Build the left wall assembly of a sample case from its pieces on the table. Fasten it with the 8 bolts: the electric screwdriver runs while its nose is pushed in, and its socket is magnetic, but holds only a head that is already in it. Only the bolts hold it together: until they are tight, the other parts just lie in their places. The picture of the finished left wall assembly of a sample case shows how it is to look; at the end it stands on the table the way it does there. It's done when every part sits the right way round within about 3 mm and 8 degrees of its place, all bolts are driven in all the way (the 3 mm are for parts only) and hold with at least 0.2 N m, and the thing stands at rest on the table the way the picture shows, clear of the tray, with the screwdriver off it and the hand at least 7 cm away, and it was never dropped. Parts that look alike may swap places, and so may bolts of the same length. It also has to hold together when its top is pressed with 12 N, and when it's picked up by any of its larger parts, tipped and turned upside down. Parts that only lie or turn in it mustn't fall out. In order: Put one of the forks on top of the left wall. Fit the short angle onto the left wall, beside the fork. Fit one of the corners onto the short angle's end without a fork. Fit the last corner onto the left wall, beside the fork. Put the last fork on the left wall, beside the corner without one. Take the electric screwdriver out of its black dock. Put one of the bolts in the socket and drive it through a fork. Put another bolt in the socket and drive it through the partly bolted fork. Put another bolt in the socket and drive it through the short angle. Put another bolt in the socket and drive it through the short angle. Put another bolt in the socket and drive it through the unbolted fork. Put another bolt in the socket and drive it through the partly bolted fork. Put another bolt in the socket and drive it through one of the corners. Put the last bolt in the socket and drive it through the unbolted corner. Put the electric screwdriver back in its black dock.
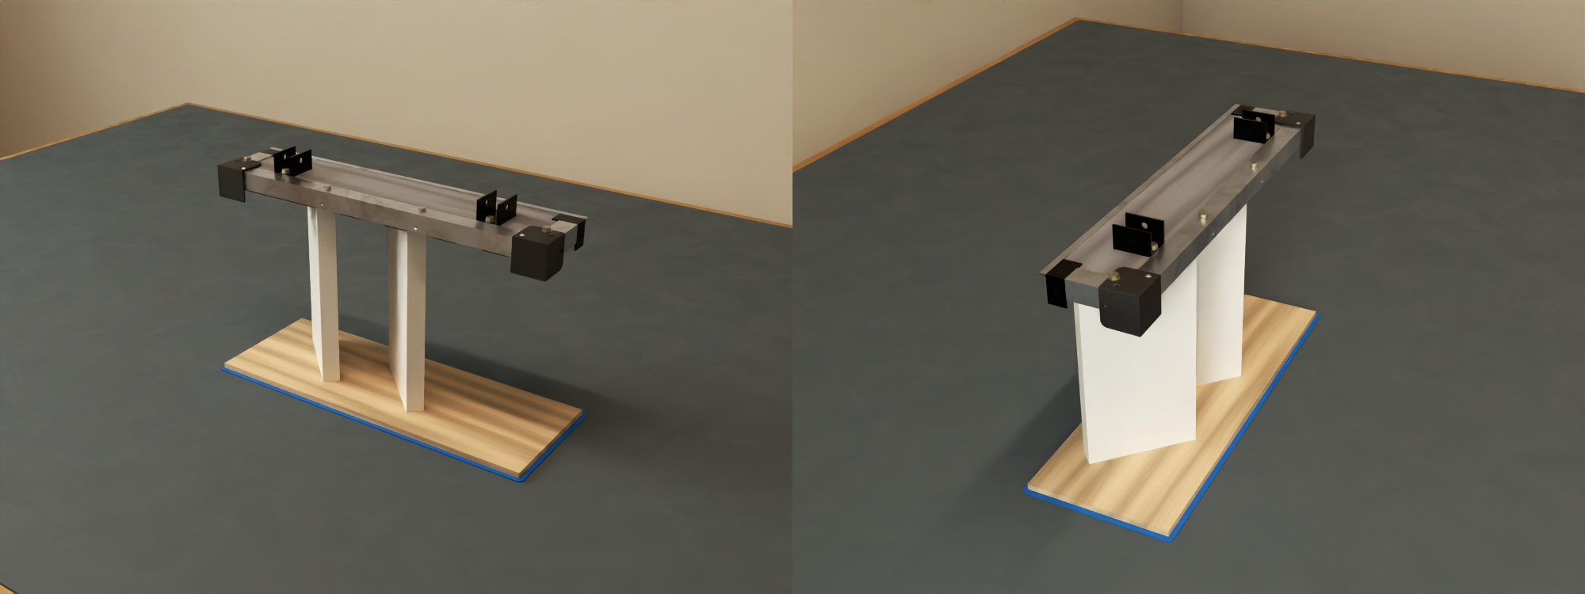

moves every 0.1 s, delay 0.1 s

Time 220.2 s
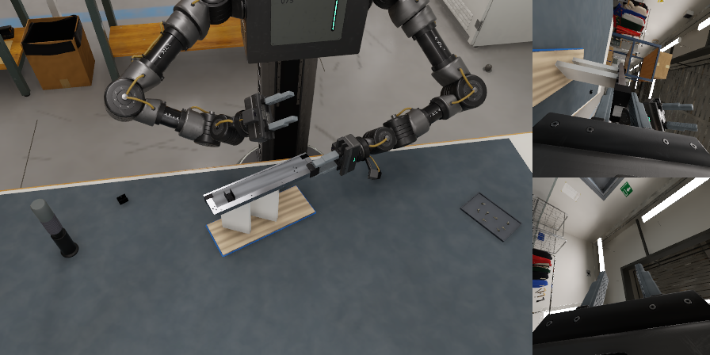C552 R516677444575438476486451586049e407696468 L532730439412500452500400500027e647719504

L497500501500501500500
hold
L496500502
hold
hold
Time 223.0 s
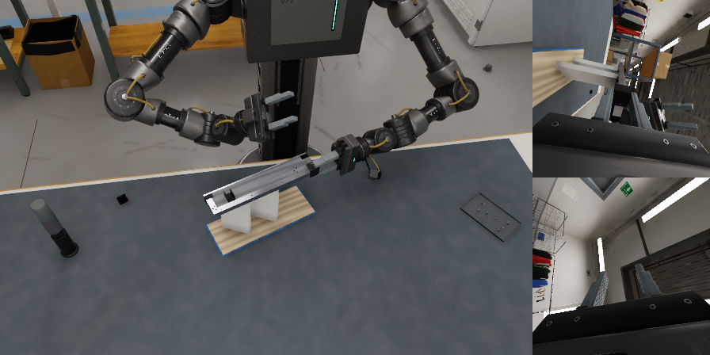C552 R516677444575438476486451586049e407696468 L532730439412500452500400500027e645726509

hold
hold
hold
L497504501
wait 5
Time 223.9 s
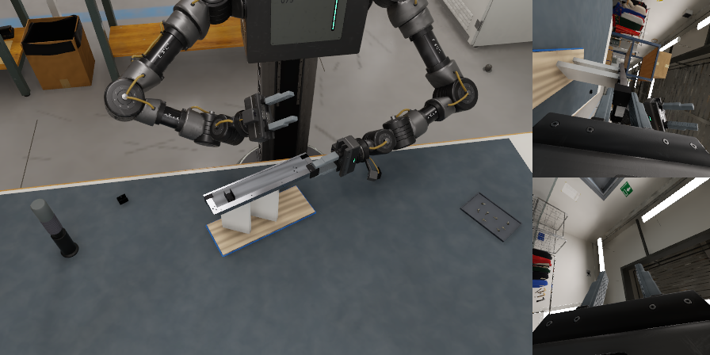C552 R516677444575438476486451586049e407696468 L532731439412499452501400501027e644726509

hold
hold
Le493514509
hold
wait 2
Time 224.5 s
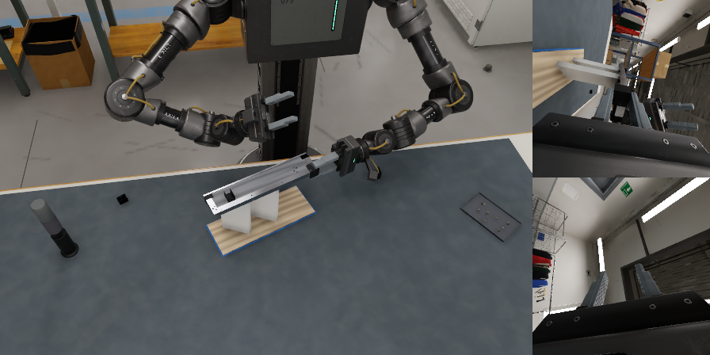C552 R516677444575438476486451586049e407696468 L532731439412499452501400501027e643730511

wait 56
L497505501501500499511
hold
hold
L497504501
L500500500
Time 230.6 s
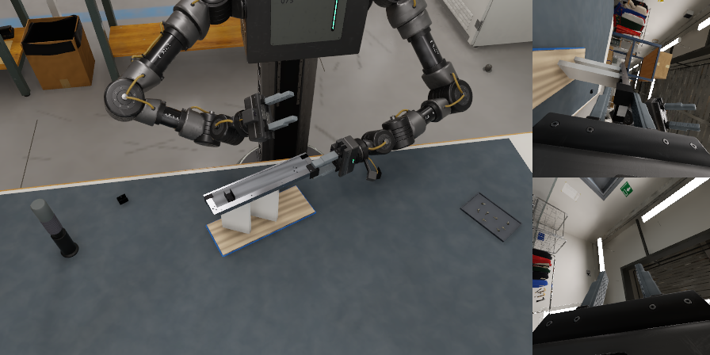C552 R516677444575438476486451586049e407696468 L531732440412499452501400500038e642730512

L507499504
L516498507
L521495509
L521492510
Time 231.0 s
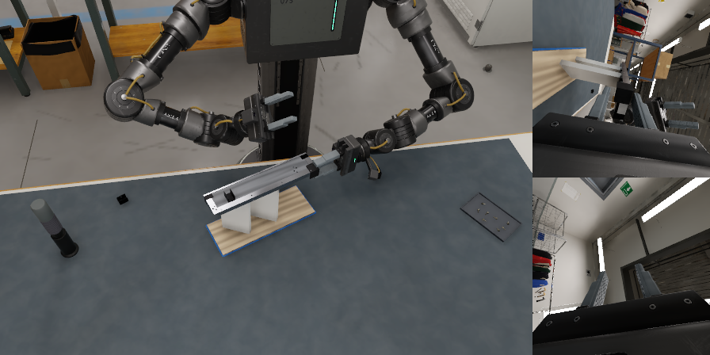C552 R516677444575438476486451586049e407696468 L534732441412500452500400500038e645729513

L519488510499501500500
L519485509498501499500
L519488510495502496500
L520496511491504494508
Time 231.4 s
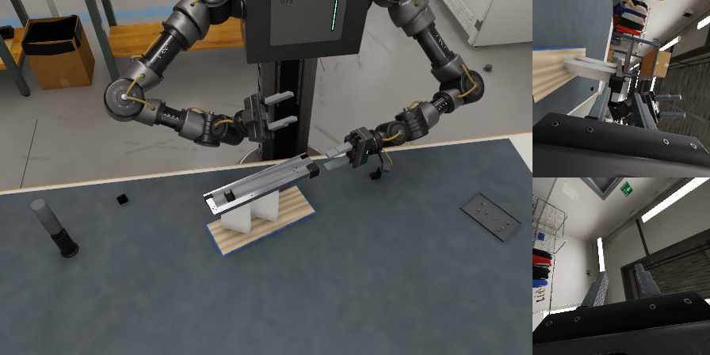C552 R516677444575438476486451586049e407696468 L542727445412500452500400501038e653725518

L522506513486507491500
L524513514483509488500
L528518515479510484500
L532521517476512482500
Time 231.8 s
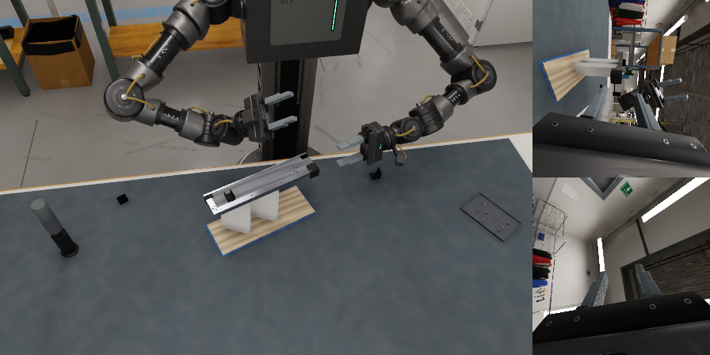C552 R516677444575438476486451586049e407696468 L551728450409503459488403519046e661719522

L535523518474513481500
L536523519473513481500
L536522518473513481500
L536521518474513481500
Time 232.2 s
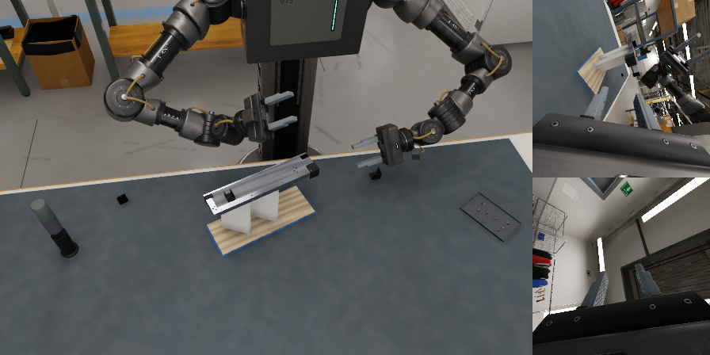C552 R516677444575438476486451586049e407696468 L565738457405516472470422555046e669709526

L537521518474513481500
L537521518474513480500
L535520517475512481500e513476511
L533519515476512483500
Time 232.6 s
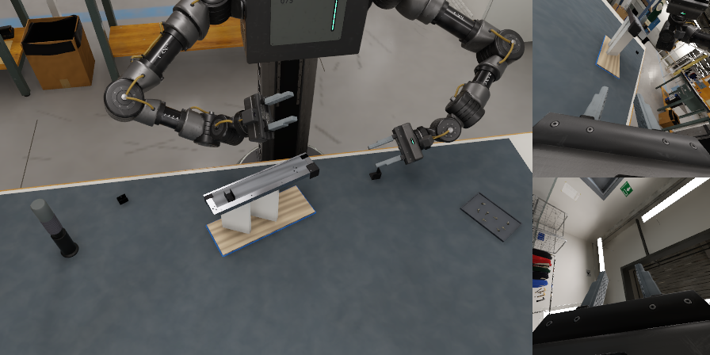C552 R516677444575438476486451586049e407696468 L580746465408533480466457584046e675699531

L529519513479510485500
L523517509483508487500
L514517506488506491500
L506517502492504494500
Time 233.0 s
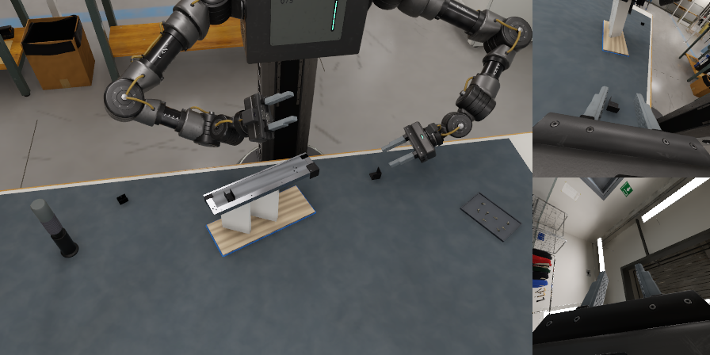C552 R516677444575438476486451586049e407696468 L592754470414547480473491596046e679693536

L498518500496502497500
L493517499
L494511499
L497505500
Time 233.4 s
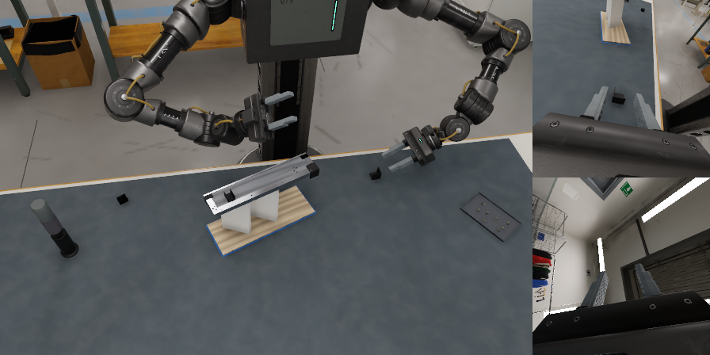C552 R516677444575438476486451586049e407696468 L592761470416550480477500597046e678695534

hold
hold
hold
hold
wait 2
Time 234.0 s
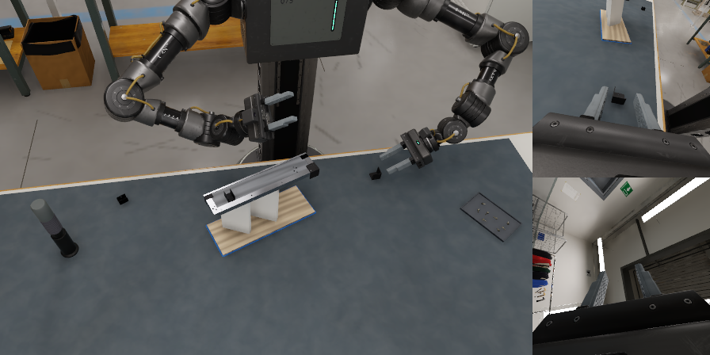C552 R516677444575438476486451586049e407696468 L592762470416550480477500597046e678696534

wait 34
L498504500500501500500
L495510499500502500500
L492516498500502500500
L490519498501502499500
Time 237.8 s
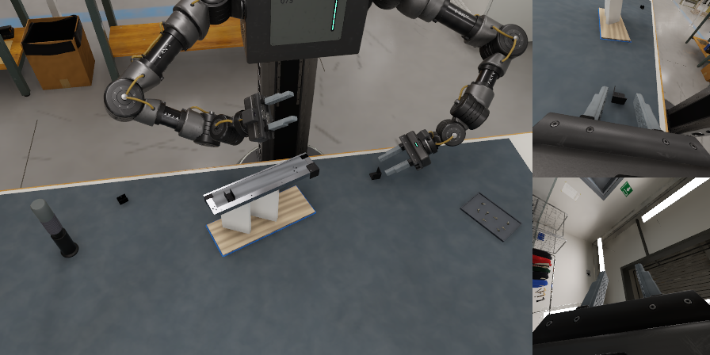C552 R516677444575438476486451586049e407696468 L590765470415550481478500598046e677697533

L491517498
L492513499500500500500
L496508499
hold
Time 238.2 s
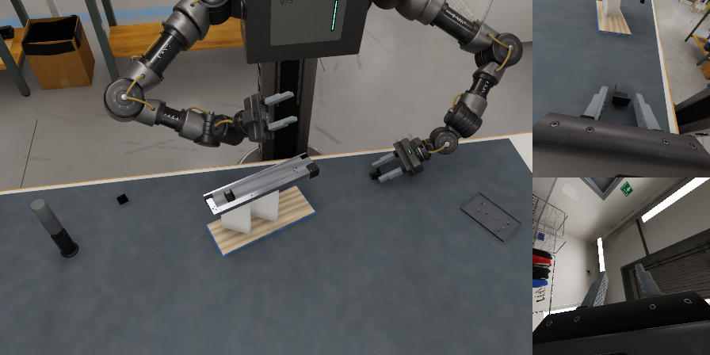C552 R516677444575438476486451586049e407696468 L587771469415550482480500598046e674702529

L500500500
L500500500500500500497
hold
hold
L500500500500500500497
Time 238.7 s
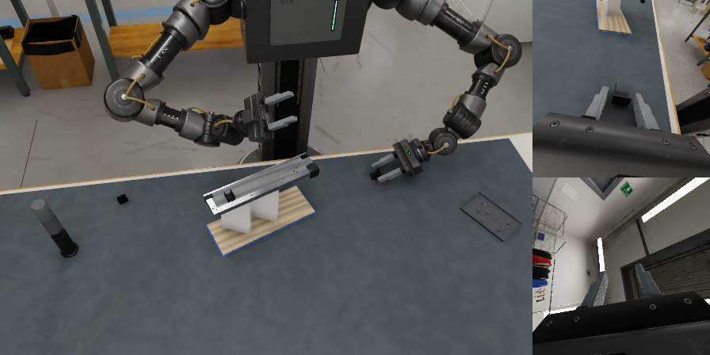C552 R516677444575438476486451586049e407696468 L587772469415550482479500598043e673702529

hold
L500500500500500500497
hold
L500499500500500500497
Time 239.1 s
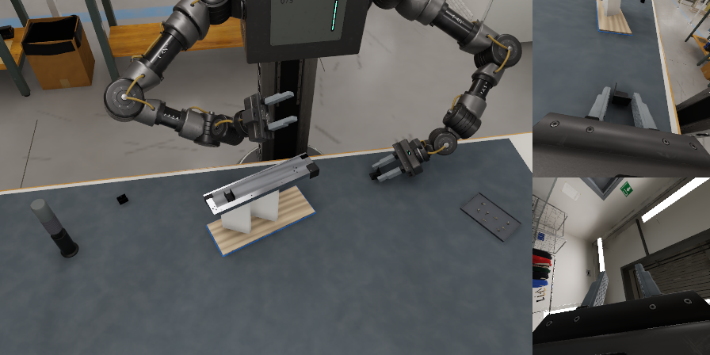C552 R516677444575438476486451586049e407696468 L587772469415550482479500598038e673702529

hold
L500500500500500500497
hold
L499500501500500500497
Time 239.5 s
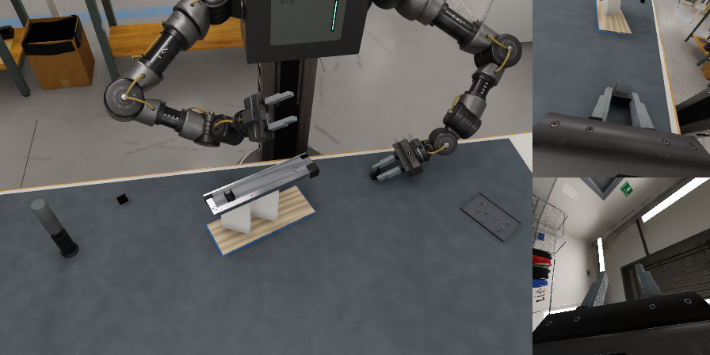C552 R516677444575438476486451586049e407696468 L587772469415550482479500598032e673702529

hold
L500500500500500500497
hold
L500500500500500500497
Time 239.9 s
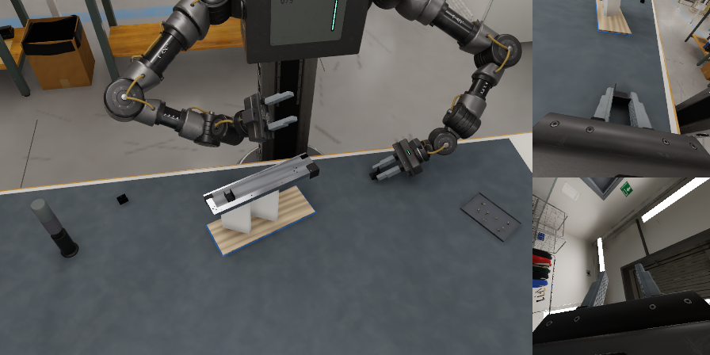C552 R516677444575438476486451586049e407696468 L587772469415550482479500598027e673702529

hold
hold
hold
hold
L500500500500500500497
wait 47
L500499500
L500491500
L500482500500499499500
L497476499499497494500
L492476499498493489500
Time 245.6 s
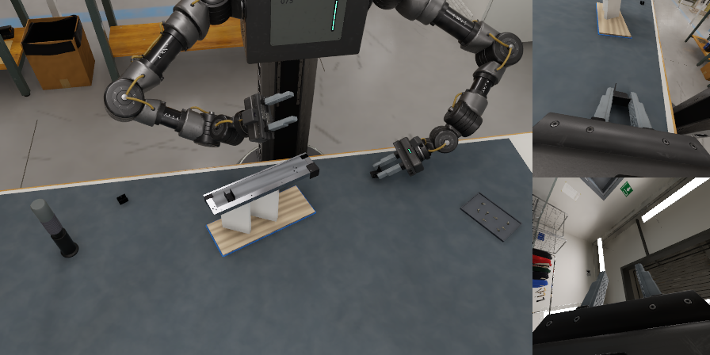C552 R516677444575438476486451586049e407696468 L587768469416550482479500598027e674701530

L488475498497489483500
L486475499497486479500
L485473498497483478500
L485471497498481478500e484483453
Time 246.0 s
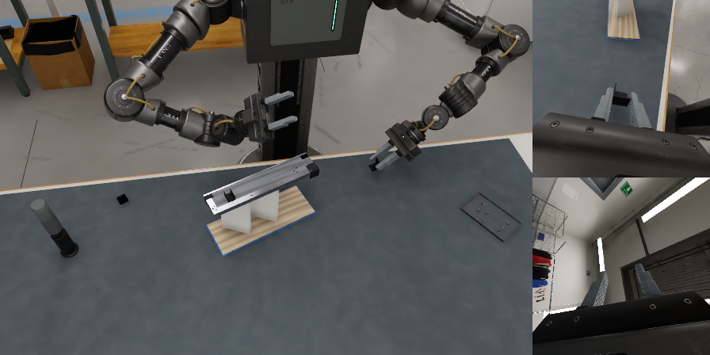C552 R516677444575438476486451586049e407696468 L583758469432566469466509594027e676695529

R500500499 L488468493499481482500
L490466489499481487500
L492465487500481491500e454442421
Re499498499 L493459484503480493500
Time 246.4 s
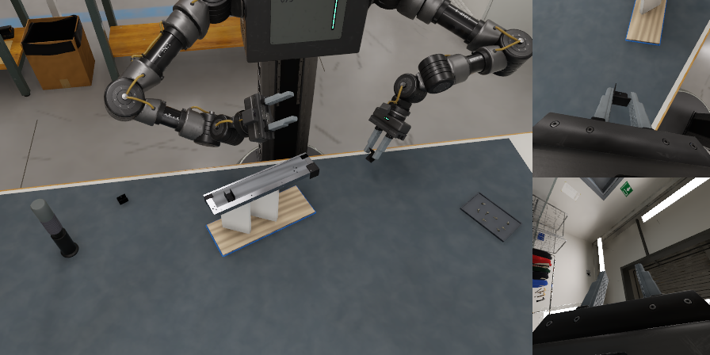C552 R516677444575438476486451586049e408696468 L577746467460579454447521582027e668686507

L495455482506479494500e437398440
L494452481511480494500e445397466
L497455484517483494500
L499455487522487495500
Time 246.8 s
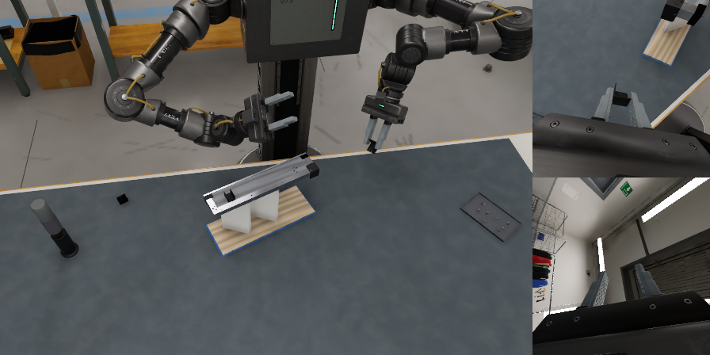C552 R516677444575438476486451586049e408696468 L574726459481586453426519565027e643643483

L500459490524492497500e485451509
L500466493523495498500e486459509
L500474495518497498500
L500485498510498499500
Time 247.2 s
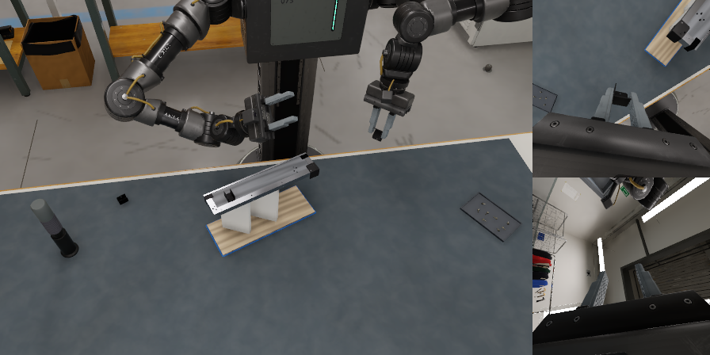C552 R516677444575438476486451586049e408696468 L574712455489597477420505560027e639629486

L500495499
L501500500501500500500
hold
L500500500
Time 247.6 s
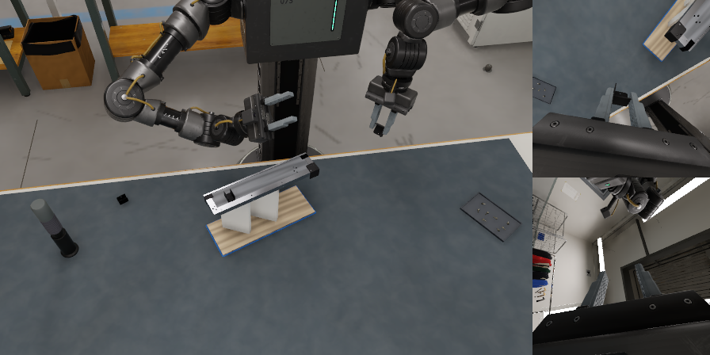C552 R516677444575438476486451586049e407696468 L574708455490599486419500559027e637626486

hold
hold
R499500501 L499500500 B500500496
R496500501500501501500 L496500498500501500500 B500500487
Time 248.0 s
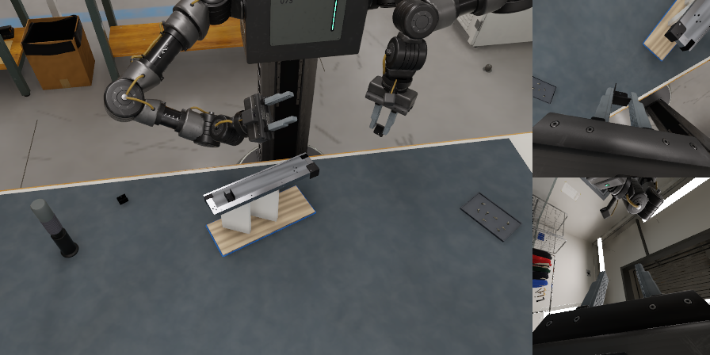C552 R516677444575438476486451586049e407696468 L574708455490599487419500559027e636626486

R488500501500502500500 L489500496500503500500 B500500475
R480500502500504500500 L481500493500505500500 B500500463
R475500503500505500500 L477499493500505500500 B500500453
R476500504500505500500 L477499494500505500500 B500500443
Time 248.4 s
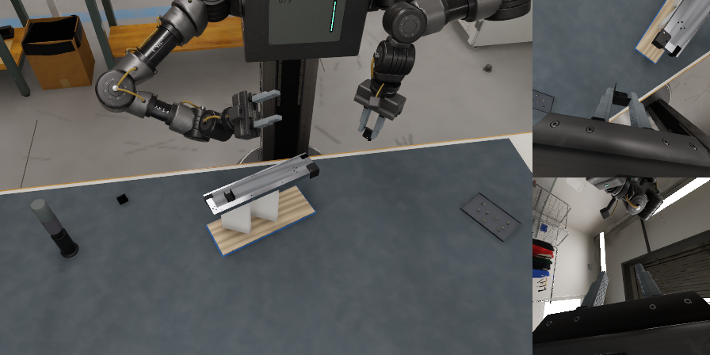C552 R504677445573438469495451587049e398695479 L563708450488599488426500567027e627626477

R480499506500505500500 L480500496499505500500 B500500436
R483499507500505500500 L482500497499504500500 B500500428
R485500507500504500500 L484499499500503500500e485496498 B500500424
R488500506 L487499500500503500500 B500500421
